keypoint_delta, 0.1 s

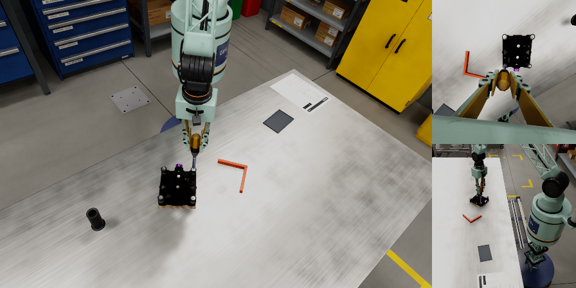R 1 795 660, 2 100 2, -99 2 11, 32. Base. Camera 1011, 7 76 64, 100 -9 0

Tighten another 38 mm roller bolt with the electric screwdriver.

R501500500468500503531499496 B500500500
